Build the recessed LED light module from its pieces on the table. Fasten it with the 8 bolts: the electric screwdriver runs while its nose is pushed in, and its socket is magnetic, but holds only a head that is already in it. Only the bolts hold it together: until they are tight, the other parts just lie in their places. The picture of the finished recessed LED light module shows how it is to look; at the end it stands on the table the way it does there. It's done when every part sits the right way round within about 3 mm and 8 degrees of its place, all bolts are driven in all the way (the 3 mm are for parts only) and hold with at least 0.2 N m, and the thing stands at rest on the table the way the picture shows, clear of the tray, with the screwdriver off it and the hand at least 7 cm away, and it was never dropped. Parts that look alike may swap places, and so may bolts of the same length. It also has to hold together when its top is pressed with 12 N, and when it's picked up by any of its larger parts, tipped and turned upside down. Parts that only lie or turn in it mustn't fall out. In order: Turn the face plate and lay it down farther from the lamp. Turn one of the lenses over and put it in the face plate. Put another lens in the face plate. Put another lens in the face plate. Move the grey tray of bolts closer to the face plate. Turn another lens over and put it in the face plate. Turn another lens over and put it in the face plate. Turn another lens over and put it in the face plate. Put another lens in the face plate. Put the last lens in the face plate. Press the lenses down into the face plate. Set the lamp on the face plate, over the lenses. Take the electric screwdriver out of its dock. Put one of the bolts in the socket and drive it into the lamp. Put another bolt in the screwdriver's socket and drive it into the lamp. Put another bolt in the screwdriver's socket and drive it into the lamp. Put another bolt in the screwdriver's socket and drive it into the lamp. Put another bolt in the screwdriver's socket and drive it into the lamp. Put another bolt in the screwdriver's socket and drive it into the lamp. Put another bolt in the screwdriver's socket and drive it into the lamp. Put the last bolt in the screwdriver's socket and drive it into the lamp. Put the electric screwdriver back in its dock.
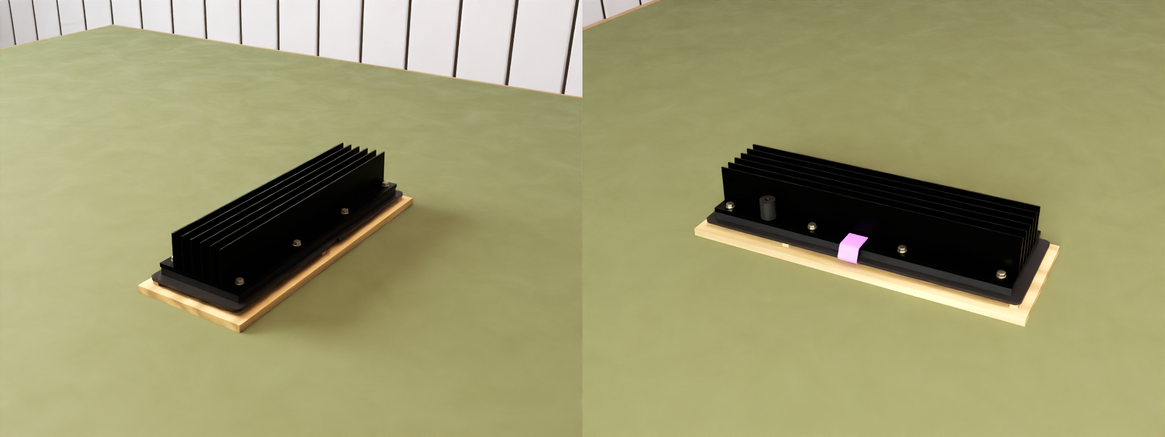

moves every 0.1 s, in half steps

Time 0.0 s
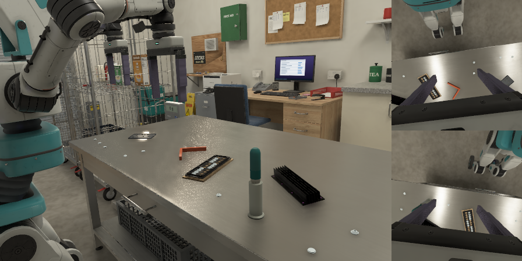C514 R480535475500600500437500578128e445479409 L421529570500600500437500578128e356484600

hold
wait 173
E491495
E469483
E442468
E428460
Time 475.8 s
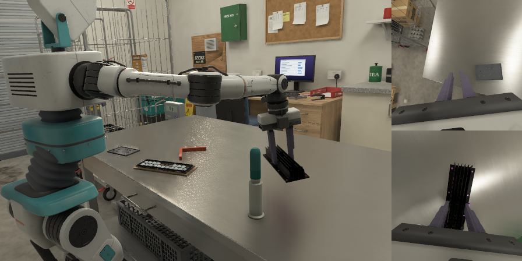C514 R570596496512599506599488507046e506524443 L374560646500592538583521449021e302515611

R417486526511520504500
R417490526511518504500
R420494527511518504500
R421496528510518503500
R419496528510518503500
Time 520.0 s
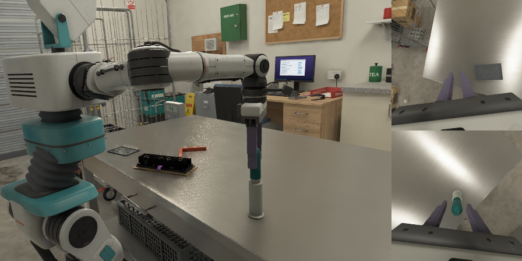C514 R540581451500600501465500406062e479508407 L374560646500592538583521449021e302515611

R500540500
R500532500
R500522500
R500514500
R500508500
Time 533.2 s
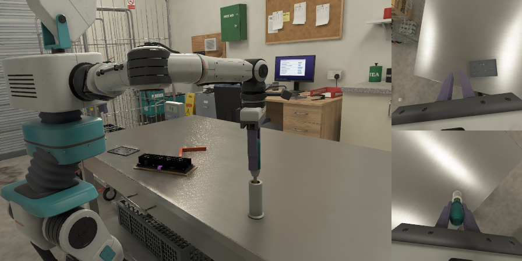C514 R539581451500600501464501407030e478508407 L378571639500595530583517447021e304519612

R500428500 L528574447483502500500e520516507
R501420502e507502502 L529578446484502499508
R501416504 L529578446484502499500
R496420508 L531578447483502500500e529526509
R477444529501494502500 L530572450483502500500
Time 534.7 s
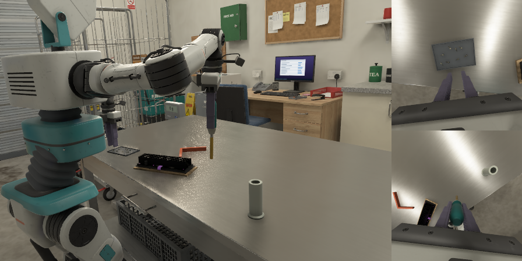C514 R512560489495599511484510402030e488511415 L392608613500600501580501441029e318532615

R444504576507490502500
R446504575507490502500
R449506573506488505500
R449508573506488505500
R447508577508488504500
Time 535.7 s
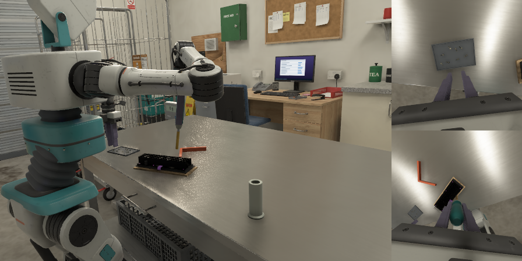C514 R481565533484597520506521402030e509522450 L392608613500600501580501441029e318532615

R449504575508488504500
R449506575506488505500
R449506575506488505500e505512581
R449506575506488505500
R448506578506488505500
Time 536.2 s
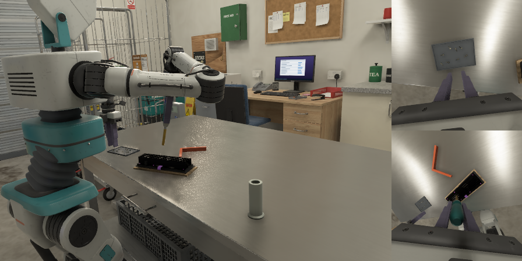C514 R467567554477595523517527405030e511526474 L392608613500600501580501441029e318533615

R448506581506488505500
R450508580506488505500
R454508576508488504500
R458508568505490504500
R468506554505492504500
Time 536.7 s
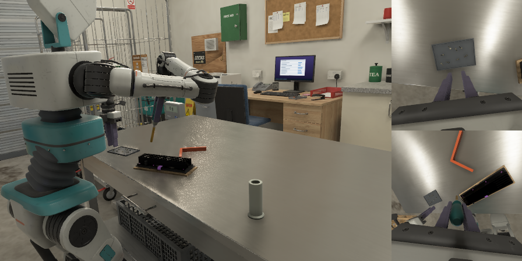C514 R453570575470592523526532409030e506530496 L392608613500600501580501441029e318533615

R477502542504494502500
R483500530504496502500
R486500525504496502500
R491500514
hold
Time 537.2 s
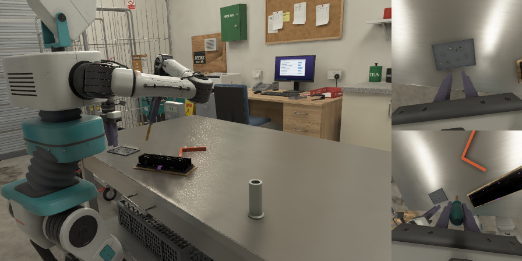C514 R448570584467591525529535411030e503531503 L392608613500600501580501441029e318533615

R500498500
hold
hold
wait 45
L501500502498506501500
L502500503498516501500
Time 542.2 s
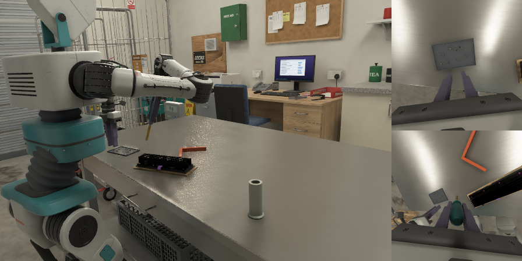C514 R448570584467591525529535411030e503531503 L392608613500600501580501440029e318533615

L507502510497534502500
L512502516495554504496e523492508
L514506519496568505500
L513510520498578507496
L512514519498582507500
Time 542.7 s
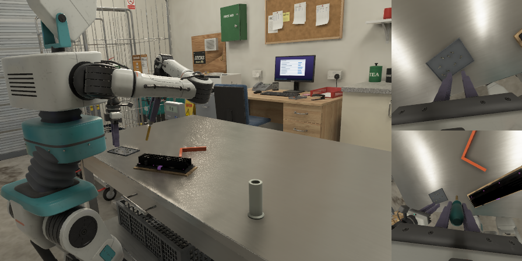C514 R448570584467591525529535411030e503531503 L395610618494600498537500407029e325532617

L510518517499580508500
L506518515500570507500
L504516512501558504496
L505512506500542503496
L502508503501524502500
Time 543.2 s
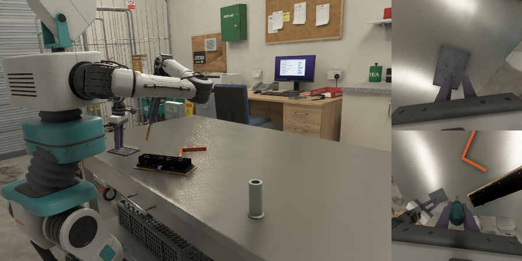C514 R448570584467591525529535411030e503531503 L397614621488599502477499403024e331533618

L501504502501512502500
L500500500501504502496
L500498500500500500500
L500500500500500500496
hold
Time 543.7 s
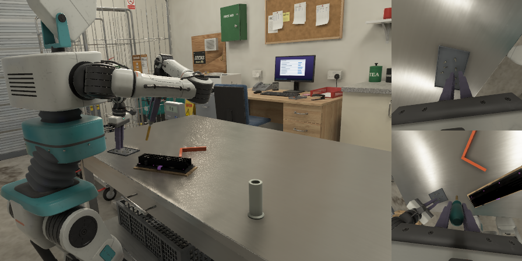C514 R448570584467591525529535411030e503531503 L397615621488599503472500404013e332533618

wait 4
L500500500500500500503
hold
hold
L500500500500500500496
hold
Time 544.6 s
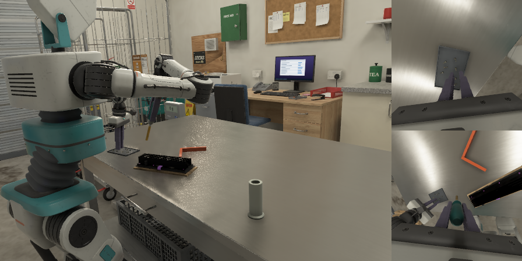C514 R448570584467591525529535411030e503531503 L397615622488599504472500404016e332533618

hold
L500498500500500500506
hold
hold
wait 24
L500502500
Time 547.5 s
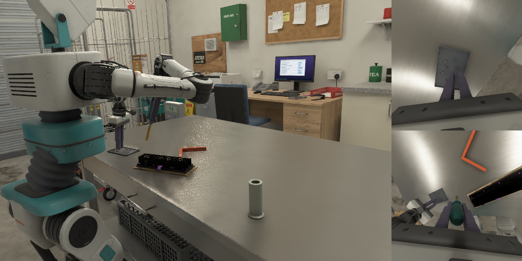C514 R448570584467591525529535411030e503531503 L397615622488599504472500404012e332533618

L500506500500498500500
L500508497
L502510499500496500500
L502510499
L500510500500496497500
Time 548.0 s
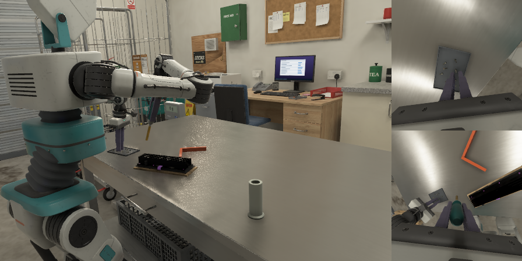C514 R448570584467591525529535411030e503531503 L398617621488599503474500403012e333534618

L500510500
L500508500
L500506500
L500504500
L500504500
